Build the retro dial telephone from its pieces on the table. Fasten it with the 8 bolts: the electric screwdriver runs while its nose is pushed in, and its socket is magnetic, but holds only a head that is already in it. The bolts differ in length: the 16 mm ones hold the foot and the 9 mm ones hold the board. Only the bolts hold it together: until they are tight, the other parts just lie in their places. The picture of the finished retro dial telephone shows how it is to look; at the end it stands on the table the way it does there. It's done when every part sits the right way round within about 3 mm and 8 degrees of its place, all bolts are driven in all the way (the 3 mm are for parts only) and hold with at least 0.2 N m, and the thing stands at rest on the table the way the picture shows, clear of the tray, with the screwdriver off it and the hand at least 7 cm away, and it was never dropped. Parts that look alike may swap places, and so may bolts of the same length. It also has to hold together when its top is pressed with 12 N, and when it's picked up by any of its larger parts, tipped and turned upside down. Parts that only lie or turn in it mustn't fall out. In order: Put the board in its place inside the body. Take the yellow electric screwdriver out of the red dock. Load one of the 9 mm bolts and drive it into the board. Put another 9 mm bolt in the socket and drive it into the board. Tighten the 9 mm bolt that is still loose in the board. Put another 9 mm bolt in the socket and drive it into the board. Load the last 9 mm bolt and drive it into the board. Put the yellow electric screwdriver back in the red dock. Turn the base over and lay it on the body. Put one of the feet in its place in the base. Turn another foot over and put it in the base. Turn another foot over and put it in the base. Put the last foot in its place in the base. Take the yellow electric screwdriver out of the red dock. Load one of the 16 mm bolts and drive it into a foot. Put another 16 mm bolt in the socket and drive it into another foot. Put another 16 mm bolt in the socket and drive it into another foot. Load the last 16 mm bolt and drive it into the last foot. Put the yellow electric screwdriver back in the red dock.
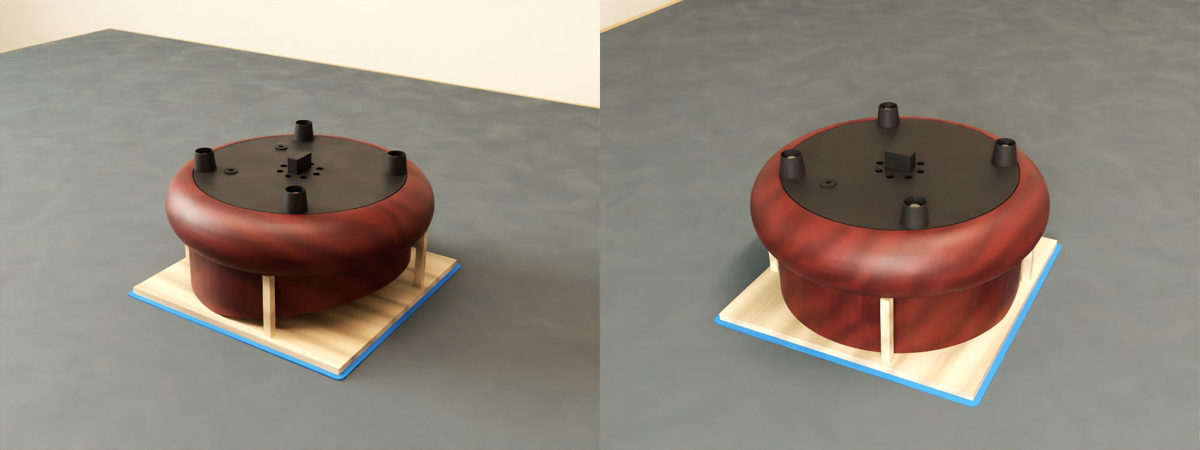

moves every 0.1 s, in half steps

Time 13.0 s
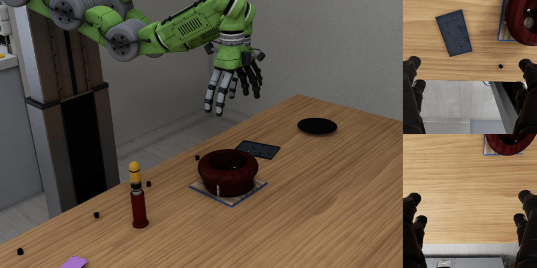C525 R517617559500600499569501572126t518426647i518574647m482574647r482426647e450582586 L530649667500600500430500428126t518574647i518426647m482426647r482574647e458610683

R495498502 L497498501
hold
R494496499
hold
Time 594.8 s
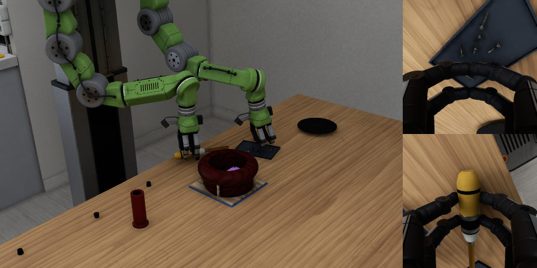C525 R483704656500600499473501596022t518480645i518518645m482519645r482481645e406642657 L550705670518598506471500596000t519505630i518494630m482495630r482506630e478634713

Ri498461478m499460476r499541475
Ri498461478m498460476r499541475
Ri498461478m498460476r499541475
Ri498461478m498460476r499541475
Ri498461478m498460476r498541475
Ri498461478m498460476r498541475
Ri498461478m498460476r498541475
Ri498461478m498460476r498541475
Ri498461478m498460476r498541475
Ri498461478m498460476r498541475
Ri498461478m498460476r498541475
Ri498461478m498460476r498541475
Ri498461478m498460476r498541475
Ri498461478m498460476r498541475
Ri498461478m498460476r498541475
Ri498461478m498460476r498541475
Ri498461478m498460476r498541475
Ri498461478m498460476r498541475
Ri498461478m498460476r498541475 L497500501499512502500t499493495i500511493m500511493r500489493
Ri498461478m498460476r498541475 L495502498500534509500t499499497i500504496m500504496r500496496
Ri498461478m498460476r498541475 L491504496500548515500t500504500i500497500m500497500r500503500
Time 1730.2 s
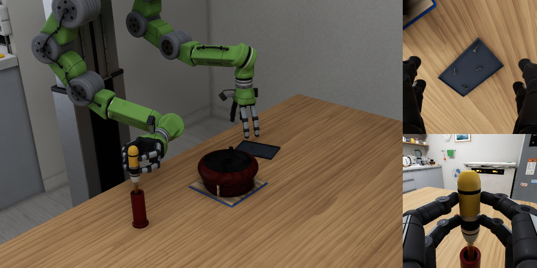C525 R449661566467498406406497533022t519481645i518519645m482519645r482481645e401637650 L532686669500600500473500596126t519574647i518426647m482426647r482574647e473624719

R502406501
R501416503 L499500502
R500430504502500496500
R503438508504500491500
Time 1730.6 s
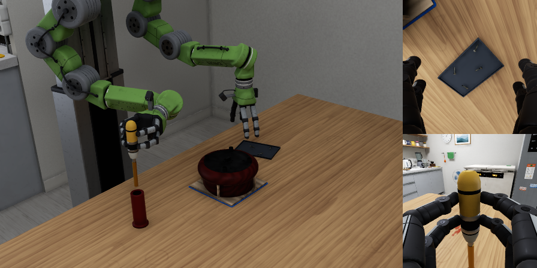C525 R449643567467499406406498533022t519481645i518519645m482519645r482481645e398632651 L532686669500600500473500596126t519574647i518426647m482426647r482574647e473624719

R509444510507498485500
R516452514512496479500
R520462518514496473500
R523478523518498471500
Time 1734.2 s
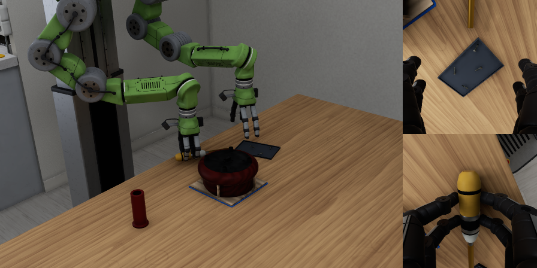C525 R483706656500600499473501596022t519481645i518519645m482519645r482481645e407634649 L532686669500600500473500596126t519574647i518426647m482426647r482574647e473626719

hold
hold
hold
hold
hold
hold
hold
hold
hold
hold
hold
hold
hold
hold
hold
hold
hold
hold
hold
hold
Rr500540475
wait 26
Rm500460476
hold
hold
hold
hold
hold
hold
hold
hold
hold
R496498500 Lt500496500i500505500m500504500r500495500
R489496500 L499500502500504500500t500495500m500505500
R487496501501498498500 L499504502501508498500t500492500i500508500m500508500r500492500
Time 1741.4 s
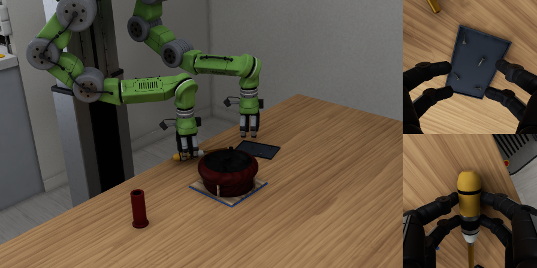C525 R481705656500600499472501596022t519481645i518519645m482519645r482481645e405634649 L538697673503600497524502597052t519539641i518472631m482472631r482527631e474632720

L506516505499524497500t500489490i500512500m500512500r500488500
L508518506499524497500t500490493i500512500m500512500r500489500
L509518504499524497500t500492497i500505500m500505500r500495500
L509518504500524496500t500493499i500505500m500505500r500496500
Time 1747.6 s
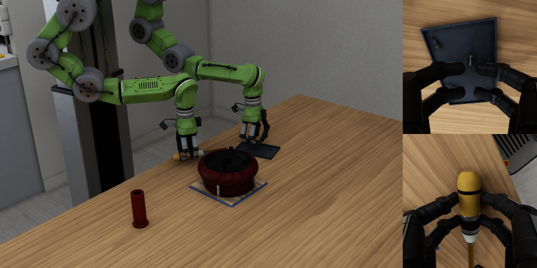C525 R481705656500600499472501596022t519481645i518519645m482519645r482481645e405634649 L543706675506600495561500579011t519514630i518486630m482487631r482513631e475637721

L497508501
L499518502501498498500
L499524502
L497526501
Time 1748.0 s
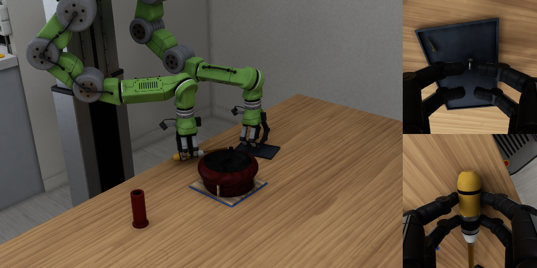C525 R481705656500600499472501596022t519481645i518519645m482519645r482481645e405634649 L543710675507600495561500580011t519514630i518486630m482487631r482513631e475638721

L498520499
L500510500
hold
hold
hold
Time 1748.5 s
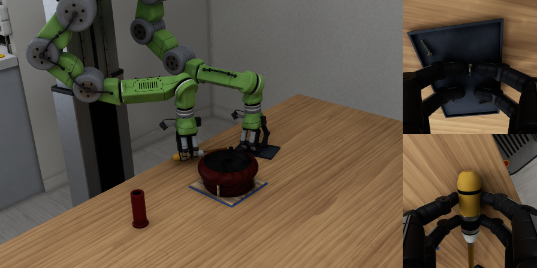C525 R481705656500600499472501596022t519481645i518519645m482519645r482481645e405634649 L543713675507600495561500580011t519514630i518487631m482487631r482513631e475639720

hold
hold
hold
Li500500501
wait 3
L500502500
L500504500
hold
Lt500500501
L497504501
L497506501i500500501m500501500r500499500
Lt500498499i500504499m500504498r500496498
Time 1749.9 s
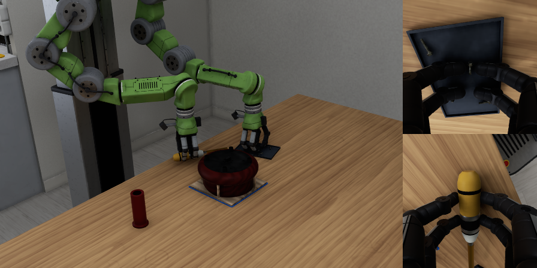C525 R481705656500600499472501596022t519481645i518519645m482519645r482481645e405634649 L543713675507600495561500580010t519513630i518487630m482487631r482513631e475639720

L497504501t500497499i500505498m500506497r500494497
hold
L497504501t500498500i500503499
L497504501m500502500r500498500
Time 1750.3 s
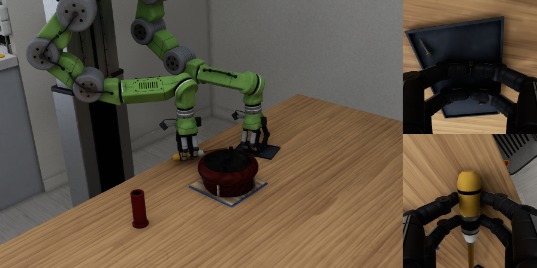C525 R481705656500600499472501596022t519481645i518519645m482519645r482481645e405634649 L543713675507600495561500580002t519510628i518492628m482492628r482508628e475639720

Lt500499500i500502500
Lt500499501m500502500r500498500
L497506501t500498501
Li500501500r500498499
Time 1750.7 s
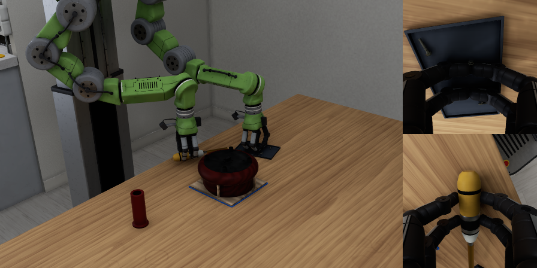C525 R481705656500600499472501596022t519481645i518519645m482519645r482481645e405634649 L543713675507600495561500580000t519508628i518493628m482493628r482507628e476639720

Li500502500m500502499r500498499
Lr500497499
hold
Lm500503500
hold
Lt500499501m500503499
Li500503500
hold
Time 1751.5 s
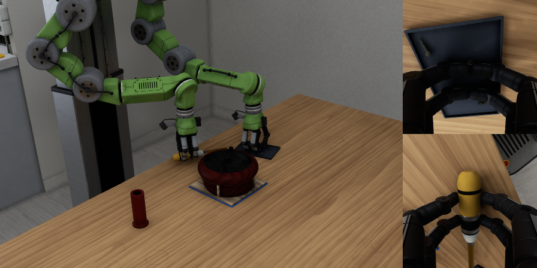C525 R481705656500600499472501596022t519481645i518519645m482519645r482481645e405634649 L543713675507600495561500580000t519508628i518494628m482494629r482506629e476639720

hold
Lt500498500
hold
Lr500497499
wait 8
L496506500
hold
Li500503499m500503499
Rt500527487 Li500504499m500504498r500496498
Lt500497499i500505498m500505497r500495497
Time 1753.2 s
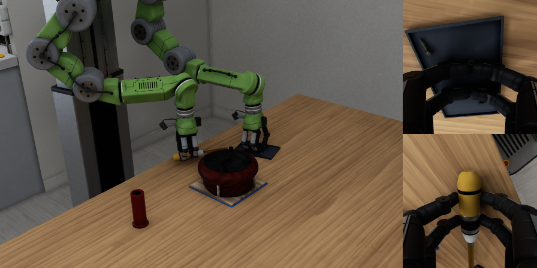C525 R481705656500600499472501596022t519481645i518519645m482519645r482481645e405634649 L543713675507600495561500580000t519508629i518494628m482494629r482506629e476639720

Lt500496499m500506497r500494497e499494502
Li500506497
Lt500495498i500507496m500507496r500493496
Li500508496m500508496r500492496
Lt500494497i500509495m500509495r500491495
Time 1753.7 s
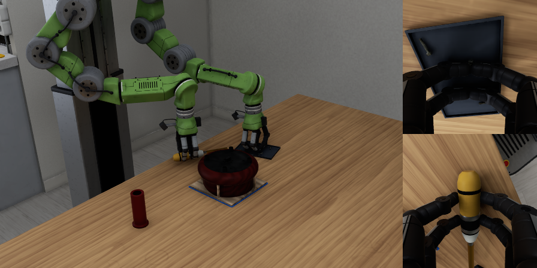C525 R481705656500600499472501596022t519481645i518519645m482519645r482481645e405634649 L543713675507600495561500579000t519508629i518494628m482494629r482506629e476638720

hold
L497502501t500493497i500510495m500510494r500490494
L497498501i500511494m500511493r500489493
L497490501
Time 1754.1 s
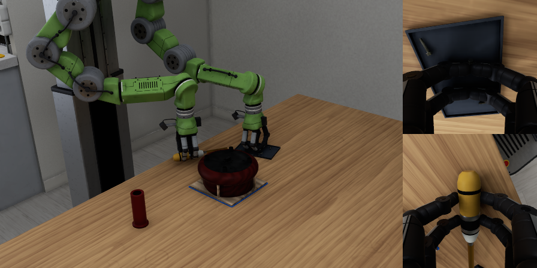C525 R481705656500600499472501596022t519481645i518519645m482519645r482481645e405634649 L543713675506600496561500580000t519507629i518494629m482494629r482506629e476638720

L497482501500498500500t500493496
R504498502 L500478500499488502500t500494497i500510494m500510495r500490495
R512498503 L504480500499476502500t500497498i500506496m500506497r500494497
R524496506 L507488499500460504500t500498500i500504498m500504499r500496499
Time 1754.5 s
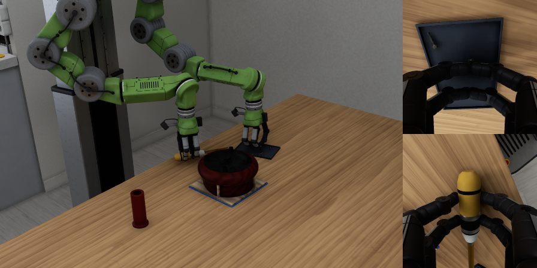C525 R483705656500600499472501596022t519481645i518519645m482519645r482481645e406634649 L544709675506600496553500585000t519507629i518494629m482494630r482506630e476637720

R534494507 L510494498499444506500t500498499r500496498
R543494506 L512498499499436506500m500504498
R549496509 L512498499502436505500i500505496
R550496511 L511498500502438505500t500496498i500507496m500506496r500494496
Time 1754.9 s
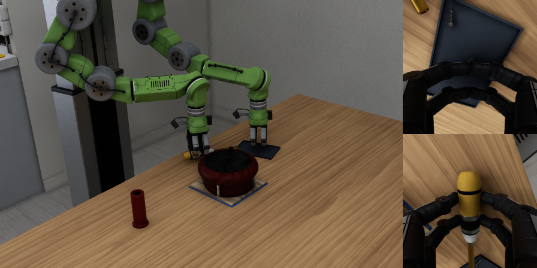C525 R492705657500600499472501596022t519481645i518519645m482519645r482481645e416634650 L546709675503600498510501600000t519507630i518494630m482494630r482506630e480634717

R551496509 L510496498502440505500m500507496r500493496
R545498507 L507498499501454503500t500495498i500508495m500508496r500492496
R539496506 L504498502502472501500t500495497i500509494m500508495r500492495
R526496505 L499498502500488500500t500494497i500510494m500509495r500491495
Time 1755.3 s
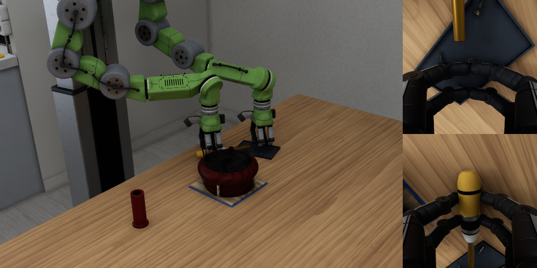C525 R503705659499600499472501596022t519481645i518519645m482519645r482481645e427633651 L549709675500600500475500597000t519507630i518494630m482494630r482506630e484632715

R516498503 L498498499500496500500t500494496i500511493m500510494r500490494
Li500512492
R500496500 Lt500493495m500511493r500489493
Li500513491m500512492r500488492
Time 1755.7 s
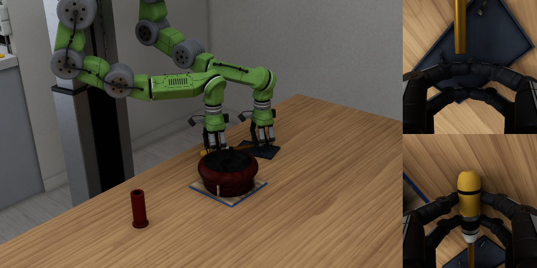C525 R505705660500600499472501596022t519481645i518519645m482519645r482481645e429633652 L549709675500600500473500596000t519506630i518494630m482494630r482506630e484632715

hold
hold
hold
hold
hold
hold
hold
hold
hold
hold
hold
hold
hold
hold
hold
hold
hold
hold
Li500513490
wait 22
Lt500493496
hold
hold
hold
hold
hold
hold
hold
hold
hold
Li501514490
Li501514490
Li501514490
Li501514490
Li501514490
Li501514490
Li501514490
Li501514490
Li501514490
Li501514490
Li501514490
Li501514490
hold
hold
hold
Li501514489
Li501514489
Li501514489
Li501514489
Li501514489
Li501514489
Li501514489
Li501514489
Li501514489
Li501514489
Li501514489
Li501514489
Li501514489
L498496495i501514489
L498494490i501514489
L497492488i501514489
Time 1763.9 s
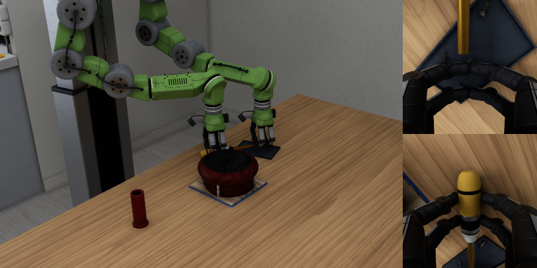C525 R505705660500600499472501596022t519481645i518519645m482519645r482481645e429633652 L549708673500600500473500596000t519506630i518494630m482494630r482506630e484631715

L497492488i501514489
L496494489i501514489
Li501514489
L494498499i501514489
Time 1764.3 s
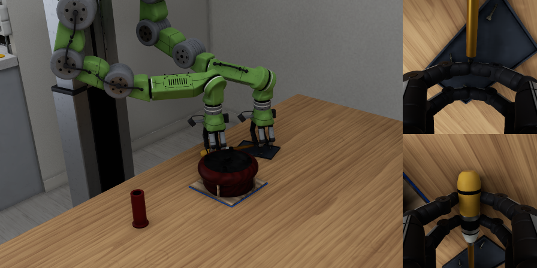C525 R505705660500600499472501596022t519481645i518519645m482519645r482481645e429633652 L548707671500600500473500596000t519506630i518494630m482494630r482506630e485631714

L494498499i501514489
L494498499i501514489
L492498499i501514489
L492498499i501514489
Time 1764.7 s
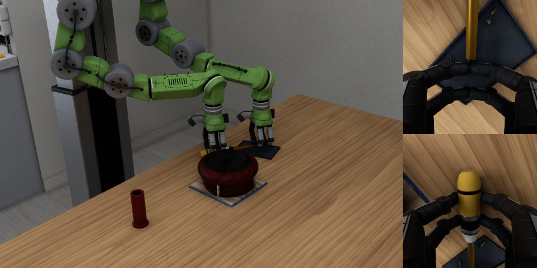C525 R505705660500600499472501596022t519481645i518519645m482519645r482481645e429633652 L547707671500600500473500596000t519506630i518494630m482494630r482506630e484631714

L492498499i501514489
L490500498i501514489
Rr500540476 L487500499i501514489
L487498499i501514489
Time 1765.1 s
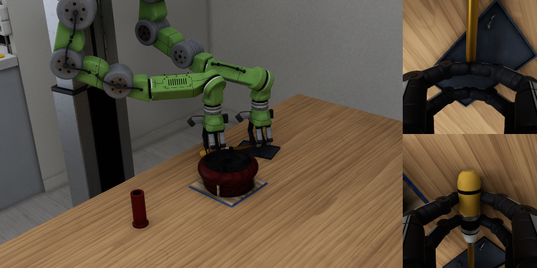C525 R505705659500600499472501596022t519481645i518519645m482519645r482481645e428633652 L546707671500600500473500596000t519507630i518494630m482494630r482506630e483631714

L488500497i501514489
L488500497i501514489
L488500497i501514489
L492500499i501514488
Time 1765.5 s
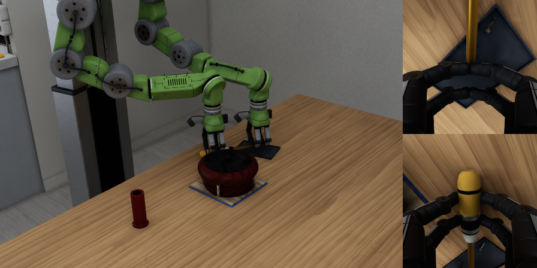C525 R504705659500600499472501596022t519481645i518519645m482519645r482481645e428633652 L545707670500600500473500596000t519507630i518494630m482494630r482506630e482631714

Li501514488
Lt500494497i501513489m500511493r500489493
Lt500496498i501510493m500508495r500492495
L496500500t500499500i500503499m500503499r500497499
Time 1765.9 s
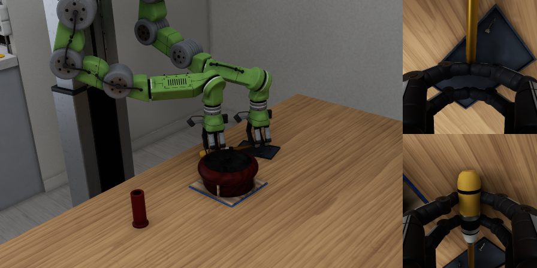C525 R504705659500600499472501596022t519481645i518519645m482519645r482481645e428633652 L545707670500600500473500596000t518506630i518494630m482494630r482506630e482631714

L497500501t500501500i500499500m500499500r500501500
R502494501 Lt500502500i500498500
R500494500 Lt500503500i500497500m500498500r500502500
R494496499
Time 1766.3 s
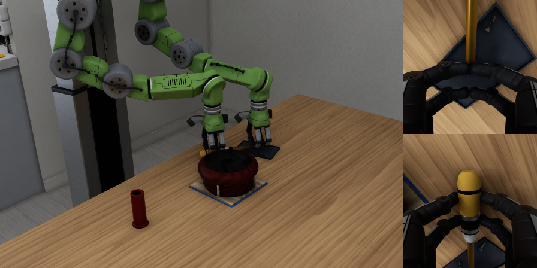C525 R504705659500600499472501596022t519481645i518519645m482519645r482481645e428633651 L545707671500600500473500596000t518508630i518493630m482493630r482507630e482631714

R490496498 L496498500
R484498497 Li500498500
R482498496 Lm500499500r500501500
R482498496 Lm500498500r500502500
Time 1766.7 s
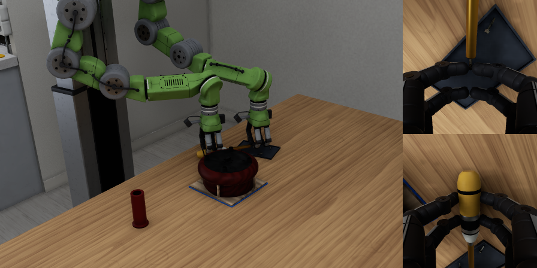C525 R502705659500600499472501596022t519481645i518519645m482519645r482481645e425633651 L545707670500600500473500596003t518510630i518490630m482492630r482508630e482631715

R484498497
R488496497
R493496497
hold
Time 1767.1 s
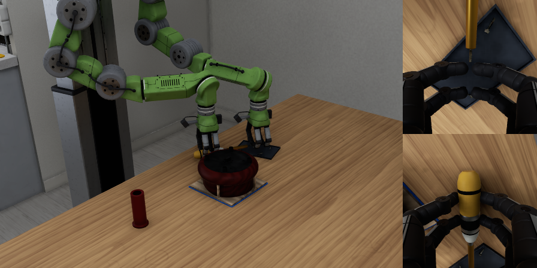C525 R499705658500600499472501596022t519481645i518519645m482519645r482481645e423633651 L545707671500600500473500596004t518510630i518490630m482490630r482510630e482631715

hold
hold
hold
hold
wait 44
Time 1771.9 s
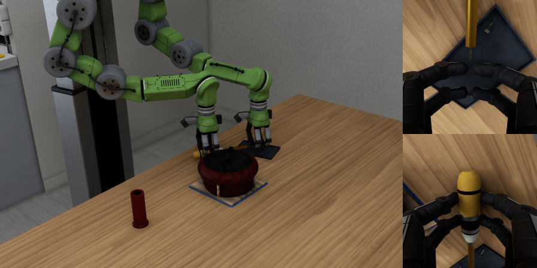C525 R499705658500600499472501596022t519481645i518519645m482519645r482481645e423633651 L545707671500600500473500596004t518510630i518490630m482490630r482510630e482631715

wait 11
Rm501460476
Rm501460476
Rm501460476
Rm501460476
Rm501460476
Rm501460476
Rm501460476
Rm501460476
Rm501460476
Rm501460476
Rm501460476r501540476
Rm501460476r501540476
Rm501460476r501540476
Rm501460476r501540476
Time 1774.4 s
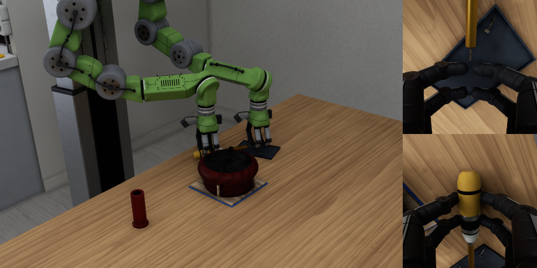C525 R499705658500600499472501596022t519481645i518519645m482519645r482481645e423633651 L545707671500600500473500596004t518510630i518490630m482490630r482510630e482631715

R496496500m501460476r501540476
R490492498500498500500m501460476r501540476
R484488497498496499500m501460476r501540476 Lt500503500i500497500m500497500r500503500
R480480496495494498500m501460476r501540476 L497496501t500504500
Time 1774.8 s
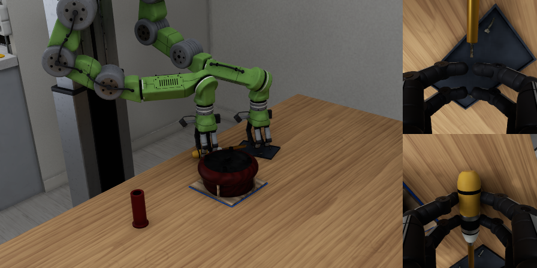C525 R497704657500600498471502596022t519481645i518519645m482519645r482481645e421633651 L545707671500600500473500596005t518510630i518490630m482490630r482510630e482631715

R480472496491488496500m501460476r501540476 L499492502500504500500m500497500r500503500
R486464496485482493500m501460476r501540476 L506488507500516500500
R495462498481478494500m501460476r501540476 L512486512498530499500
R500462496478476495500m501460476r501540476 L521484521498550499500i500499500
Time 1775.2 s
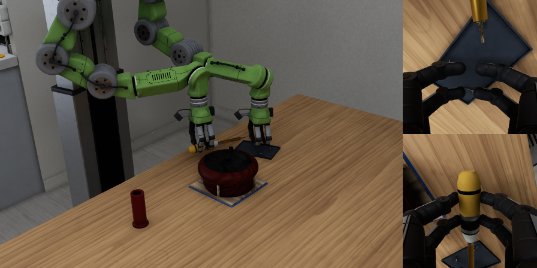C525 R495697656505599488460513591022t519481645i518519645m482519645r482481645e416632651 L546705672500600500485500599011t518513630i518487630m482487630r482513630e483631715

R504462495476474494500m501460476r501540476 L527486527497568501500
R504462495476474494500m501460476r501540476 L532488532496578500500
R504460495476474496500m501460476r501540476 L534490533496584498500
R505462494473474497500i501460477m501460476r501540476 L535492535497586497500
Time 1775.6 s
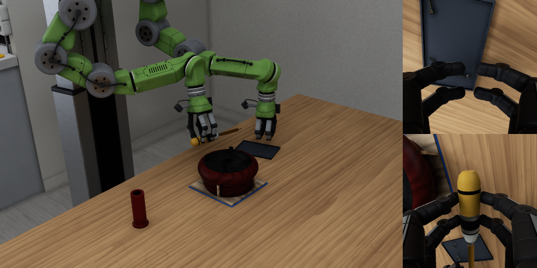C525 R496688654513595472443530577022t519481645i518519645m482519645r482481645e414632652 L553703678499600497542503591011t518514630i518486630m482487630r482513630e486632717

R505464494473476497500i501460477m501460476r501540476 L536490536497586497500
R505464494474476499500m501460476r501540476 L535494535497586497500
R508464492473476501500i501461477m501460476r501540476 L536494536495588496500
R509464491473476501500i501461477m501460476r501540476 L536492536495588496500
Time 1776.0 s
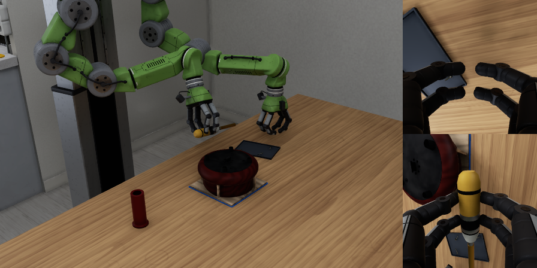C525 R498681652519589458432543560022t519481645i518519645m482519645r482481645e414631653 L561702685499600495585504553012t518514630i518486630m482487630r482513630e491633719

R509464491473478501500i501461477m501460476r501540476 L535492533496586494500
R508464492471478502500i501461477m501460476r501540476 L533492530498578495500
R508466492470478504500i501461477m501460476r501540476 L526494525498564495500
R509466491472480505500i501461477m501460476r501540476 L516494518497546497500
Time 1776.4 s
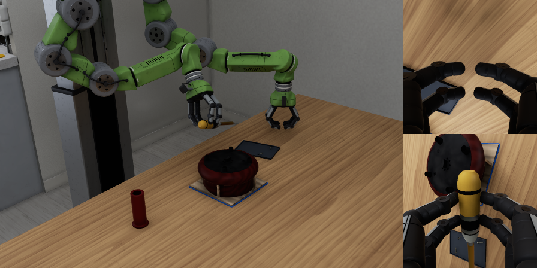C525 R501673650527577442421552533022t519481645i518519645m482519645r482481645e414632654 L569701693498600493599501489012t518514630i518486630m482487630r482513630e497633720

R507466490472480505500i501461477m501460476r501540476 L509496510499530497500
R508466488469480506500i501461477m501460476r501540476 L504496506499514497500
R508466488469482506500i501461477m501460476r501540476
R508464488471484507500i501461477m501460476r501540476 L496498498
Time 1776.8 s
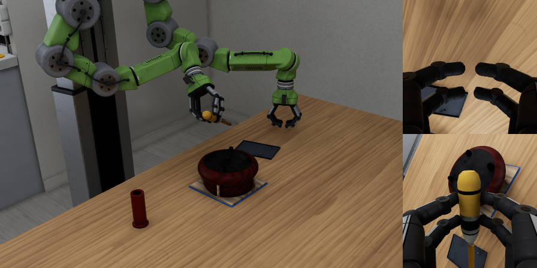C525 R503665647532564430416553509022t519481645i518519645m482519645r482481645e415632655 L571700695498600492597500475012t518514630i518486630m482487630r482513630e498633721

R506464487470484508500i501461477m501460476r501540476
R506466487468484508500i501461477m501460476r501540476
R507466485467486509500i501461477m501460476r501540476
R507466485469488510500i501461477m501460476r501540476
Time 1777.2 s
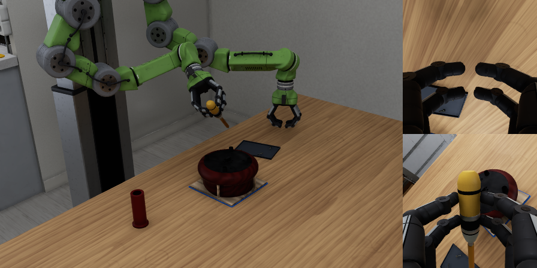C525 R505658644537550422413547489022t519481645i518519645m482519645r482481645e416633655 L571700694498600492597500475012t518514630i518486630m482487630r482513630e498633721

R508468486469488510500i501461477m501460476r501540476
R508466486466488511500i501461477m501460476r501540476
R507466485466490511500i501461477m501460476r501540476
R507468485466492511500i501461477m501460476r501540476
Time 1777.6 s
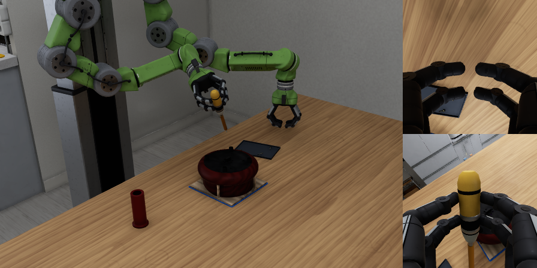C525 R508649640540531414410532470022t519481645i518519645m482519645r482481645e416633656 L571700694498600492597500475012t518514630i518486630m482487630r482513630e498633721

R509470484466492511500i501461477m501460476r501540476
R509472480468494512500i501461477m501460476r501540476
R510474478468496512500i501461477m501460476r501540476
R510482478468496512500i501461477m501460476r501540476
